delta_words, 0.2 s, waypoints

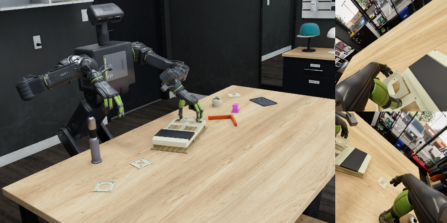R -269 527 1588, 0 100 0, 77 0 -64, 87, tips 15 -5 125, 24 98 126, 6 98 125, -10 40 66, -22 39 59. L 70 634 1749, 1 100 0, -93 1 37, 70, tips 15 -2 125, 24 -87 125, 6 -87 125, -10 -41 59, -21 -41 54. Base. Camera 731, -2 32 95, 100 6 0

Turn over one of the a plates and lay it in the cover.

R right 0 close 1t500500500m500499500r500500500l500500500 L right 0 close 15t500494501i500503500m501503499r500500500l500500500 B500500500
